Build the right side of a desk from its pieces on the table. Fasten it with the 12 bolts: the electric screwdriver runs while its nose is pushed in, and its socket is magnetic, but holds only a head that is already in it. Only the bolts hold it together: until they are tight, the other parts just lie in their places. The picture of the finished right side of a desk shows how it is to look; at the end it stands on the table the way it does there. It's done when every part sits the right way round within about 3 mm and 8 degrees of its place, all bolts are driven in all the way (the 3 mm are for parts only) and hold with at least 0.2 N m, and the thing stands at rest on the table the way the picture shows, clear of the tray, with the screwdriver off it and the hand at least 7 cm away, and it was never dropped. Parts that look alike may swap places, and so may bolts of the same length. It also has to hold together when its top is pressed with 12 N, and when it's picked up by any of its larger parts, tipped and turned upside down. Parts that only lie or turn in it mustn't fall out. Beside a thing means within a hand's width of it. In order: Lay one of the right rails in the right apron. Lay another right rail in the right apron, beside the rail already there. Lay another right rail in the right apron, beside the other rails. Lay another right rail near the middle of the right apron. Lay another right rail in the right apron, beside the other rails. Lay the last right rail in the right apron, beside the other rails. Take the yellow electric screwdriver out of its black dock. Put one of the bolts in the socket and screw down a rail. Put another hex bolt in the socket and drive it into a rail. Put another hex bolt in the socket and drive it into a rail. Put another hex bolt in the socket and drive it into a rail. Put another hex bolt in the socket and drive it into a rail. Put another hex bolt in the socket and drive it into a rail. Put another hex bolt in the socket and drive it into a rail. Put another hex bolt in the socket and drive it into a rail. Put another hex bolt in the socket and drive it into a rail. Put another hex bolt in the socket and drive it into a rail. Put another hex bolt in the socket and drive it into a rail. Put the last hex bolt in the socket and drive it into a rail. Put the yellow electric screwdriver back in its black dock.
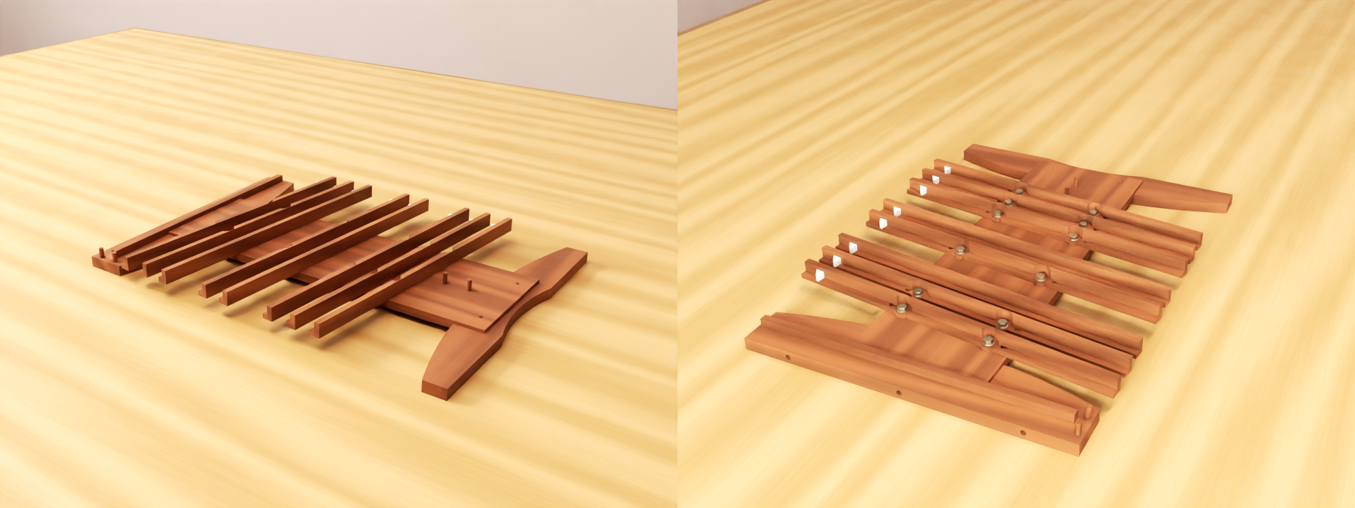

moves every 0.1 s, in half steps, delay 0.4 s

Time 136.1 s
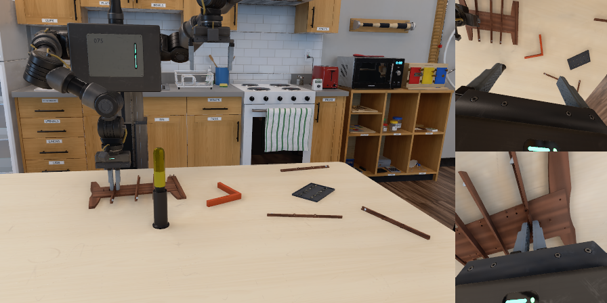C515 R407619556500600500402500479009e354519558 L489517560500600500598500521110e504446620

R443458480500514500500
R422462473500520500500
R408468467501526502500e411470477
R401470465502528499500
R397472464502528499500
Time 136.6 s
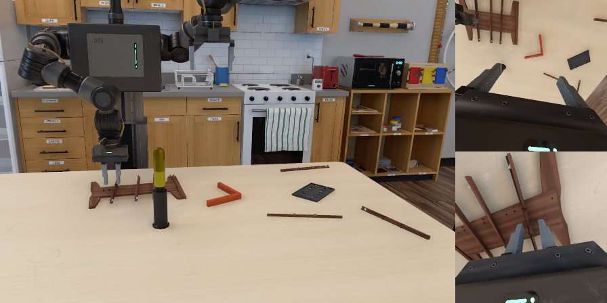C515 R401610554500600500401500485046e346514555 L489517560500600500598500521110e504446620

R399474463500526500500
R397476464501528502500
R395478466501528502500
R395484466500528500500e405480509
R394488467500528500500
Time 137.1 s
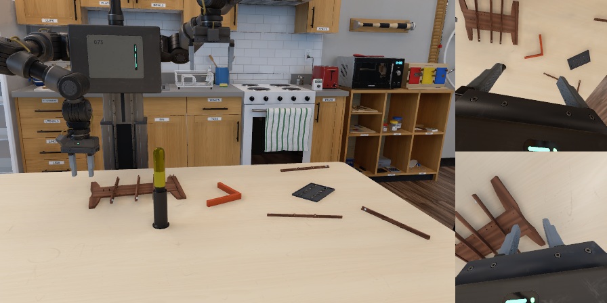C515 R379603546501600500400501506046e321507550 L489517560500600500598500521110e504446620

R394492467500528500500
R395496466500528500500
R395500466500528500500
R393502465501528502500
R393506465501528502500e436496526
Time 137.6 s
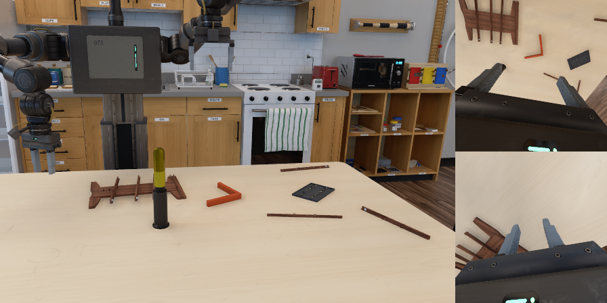C515 R351599537500600500405500531046e296503553 L489517560500600500598500521110e504446620

R395510466500528500500 Le504496499
R397512464500528500500
R396512462500528500500
R397520466500528500500
R399520465498528501500
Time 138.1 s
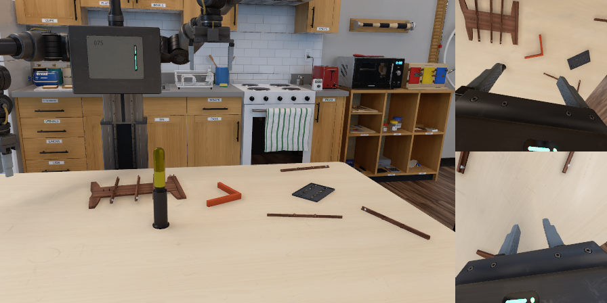C515 R321600527500600500417500556046e278503560 L489517561500600500598500521110e503447620

R397522464498528501500
R399524465500526500500
R408528467500524500500
R424530471499522502500
R442530478499516502500
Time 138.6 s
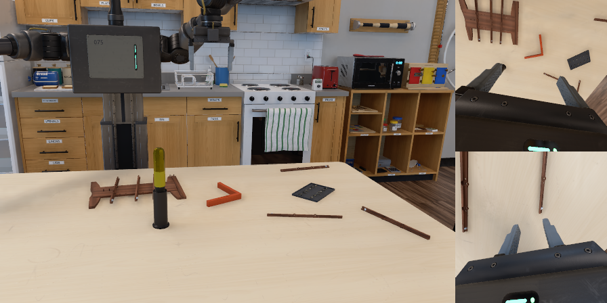C515 R297604518500600500432500573046e269506565 L489517560500600500598500521110e504446620

R465524487498510501500
R484518494
R496512499
hold
hold
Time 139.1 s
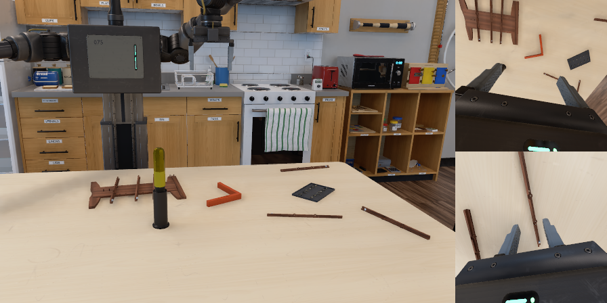C515 R277611511500600500447500585046e271512565 L489517560500600500598500521110e504446620

hold
hold
hold
R500500500
hold
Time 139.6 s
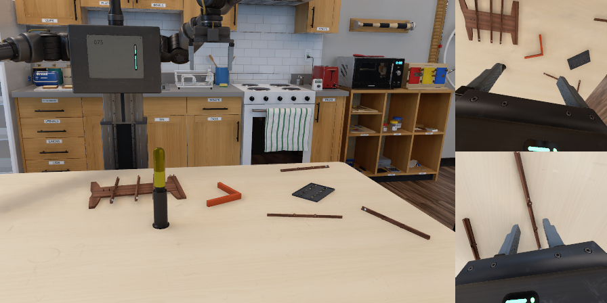C515 R276613510500600499448501585046e271514565 L489517560500600500598500521110e504446620

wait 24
R500500500500500500464
R500504500
R502508499
R500514500
R498520501
R498522501
R498520501
R498520501
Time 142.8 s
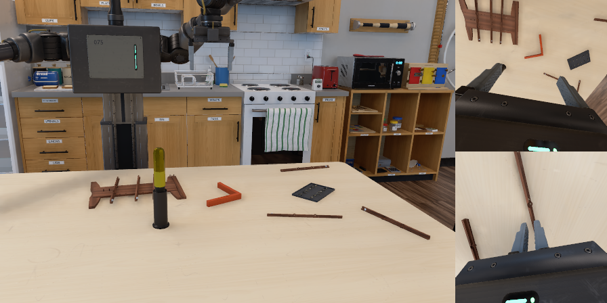C515 R276615510500600499448501585009e272515564 L489517560500600500598500521110e504446620

R500518500
R502514499
R500512500
R500508500
R500504500
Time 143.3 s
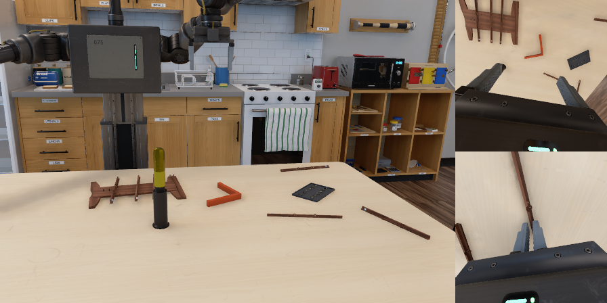C515 R276620510500600500448501585009e274519564 L489517560500600500598500521110e504446620

R500502500
hold
hold
hold
hold
hold
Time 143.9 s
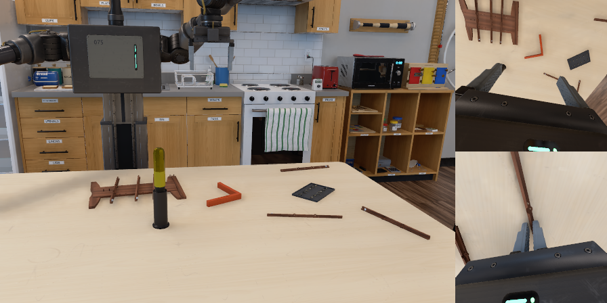C515 R276622510500600499448501585009e275520564 L489517561500600500598500521110e504446620

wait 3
R498500501
R498500501500500500491
hold
hold
R500500500
R500496500
R500492500
R500484500
R502474499
R502470499
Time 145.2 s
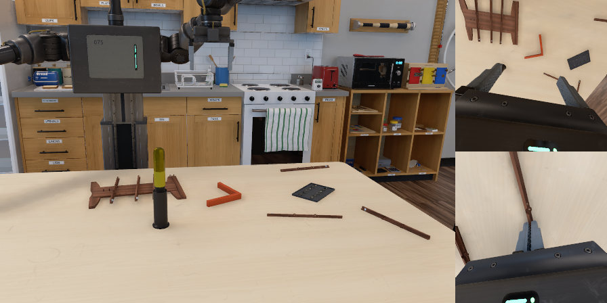C515 R276622510500600500448500585003e275520564 L489517560500600500598500521110e504446620

R500474500
R501484502502500499500
hold
R500498500
hold
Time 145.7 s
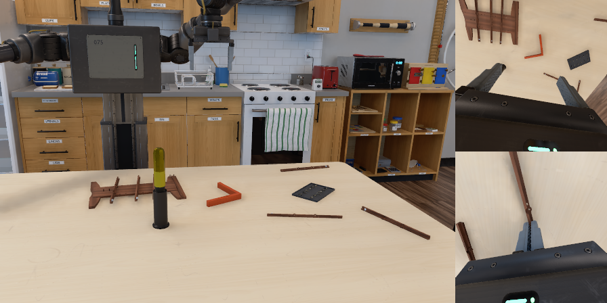C515 R276617510500600499448501585003e272516564 L489517560500600500598500521110e504446620

hold
hold
hold
hold
hold
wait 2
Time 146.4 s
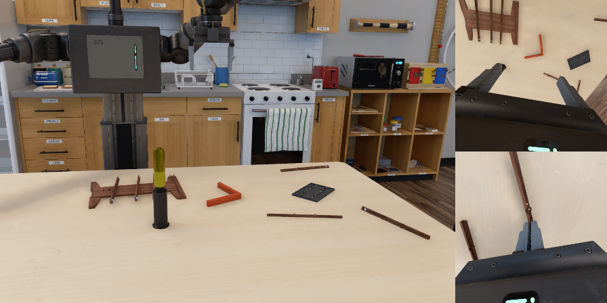C515 R276615510500600500448500585003e273515564 L489517560500600500598500521110e504446620

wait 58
R501494502
R501488504500496500500
R506480509500486500500
R514476513500474500500
R524476518500458500500
R534482526500444500500e484468509
R541490530500432500500
R544494532500430500500
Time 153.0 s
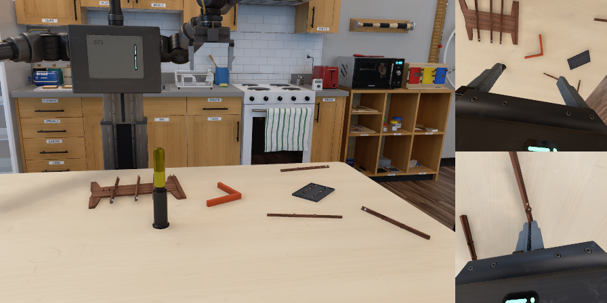C515 R277612512500600500440500580003e270512565 L489517560500600500598500521110e504446620

R542496532499430498500
R542494532499428498500
R542494532500428500500
R540494535500428500500
R541494537502428499500
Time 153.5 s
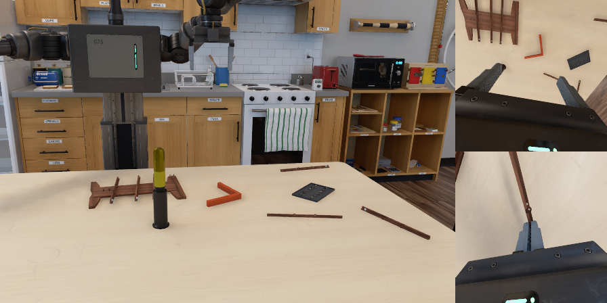C515 R288609520500600499404501528003e266506567 L489517560500600500598500521110e504446620

R541494537502428499500e497494503
R540492535500428500500 Le502500499
R538494533500428500500e498498501
R539490531499428498500e498504501 Le506490498
R539498535502428499500
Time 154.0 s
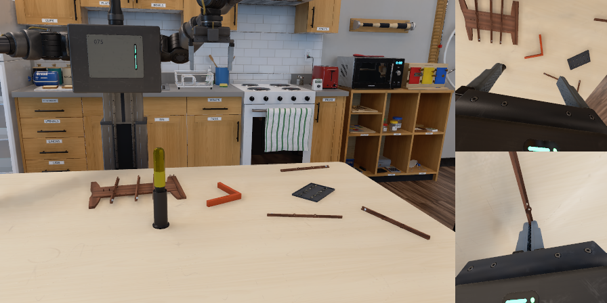C515 R299608529500600499407500464003e266503567 L489517560500600500598500521110e504446620

R541492530499428498500
R542500534500428500500
R544494532500428500500
R544496534502428499500
R542496534500428500500
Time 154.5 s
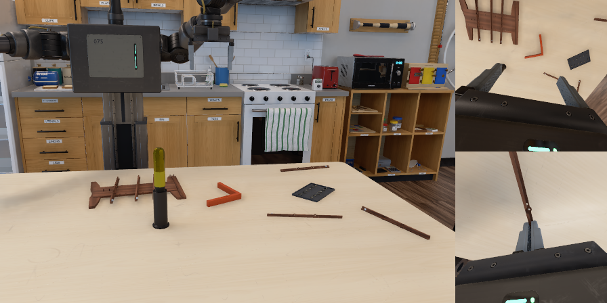C515 R309606537501600499447500415003e266502567 L489517560500600500598500521110e504446620

R544496534500430500500
R545494535500430500500e520506488
R545496535500430500500 Le502500499
R543498536500428500500e527504484
R544496534500428500500
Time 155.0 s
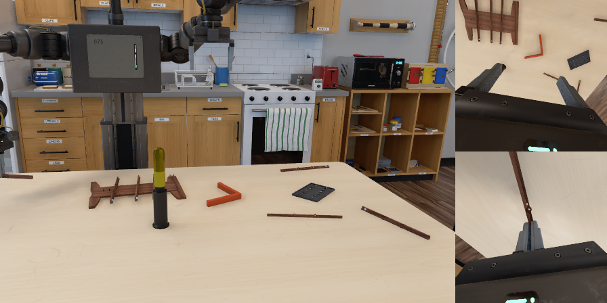C515 R320605546501600500509500400003e271501564 L489517560500600500598500521110e504446620

R542500538502428499500
R540494535500428500500
R538496533500434500500
R535498530500442500500
R526498520500456500500
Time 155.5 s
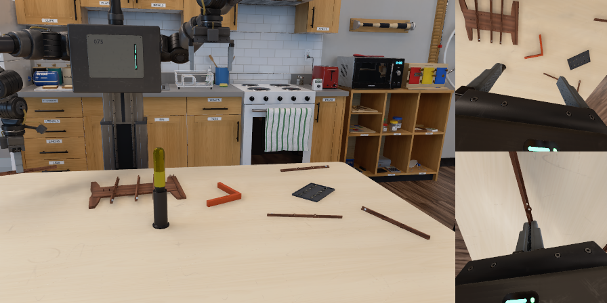C515 R330604554501600500563499422003e279501560 L489517560500600500598500521110e504446620

R516498512500470500500
R508498506500484500500
hold
R500500500
hold
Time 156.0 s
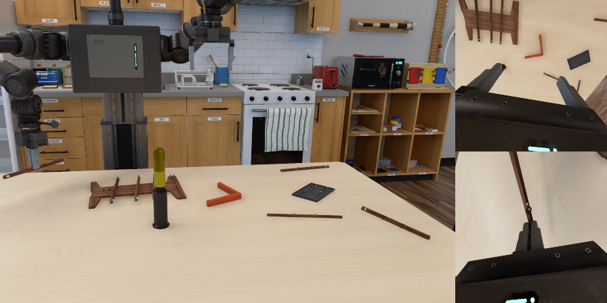C515 R338603561501600500591499459003e286501557 L489517560500600500598500521110e504446620

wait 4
B500500502
R506500498500498500500 L506500507500498500500 B500500511
R521500492500494500500 L520500521500494500500 B500500526
R542498488500490500500 L542500538500490500500 B500500542
R556496487500488500500e556494485 L554500554500488500500 B500500556
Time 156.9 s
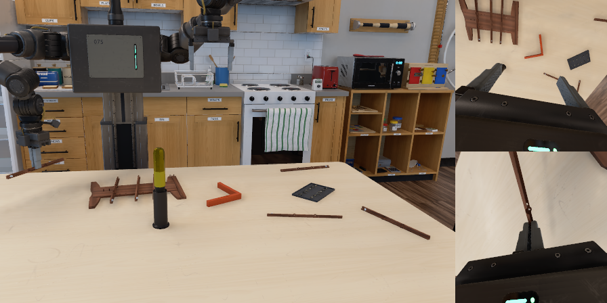C515 R339603561501600500592499461003e287501556 L489517561500600500598500521110e504446620

R559496490500488500500 L554502560501488502500 B500500566
R550498495500488500500 L540500555501488502500 B500500572
R535498499498492501500 L521498540500492500500 B500500572
R516500500 L506496521499496498500 B500500570
R499500498 L497498503 B500500564
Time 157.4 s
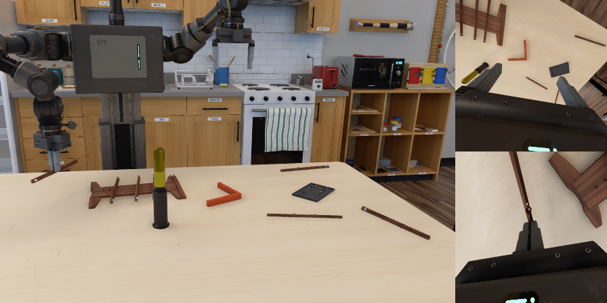C515 R367603554501600501599499484003e317500541 L514517590500600500590500544110e517446651

R485502498502502499500 L491498484500502500500 B500500554
R470502496502506499500 L486500464500506500500 B500500540
R454502492500510500500 L481500445500510500500 B500500524
R444500490500512500500 L472500429502514499500
R441500489500514500500 L471498425502514499500
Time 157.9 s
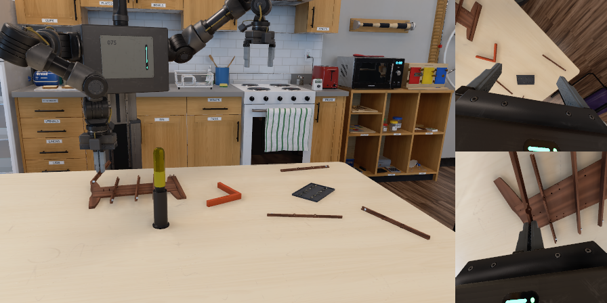C515 R400603555501600500599499511003e354501531 L532517629500600500575500566110e520446689

R452502492500510500500 L475498440500512500500
R470500498500506500500 L487500466
R488498501500504500500 L497500488e505504486
hold
hold
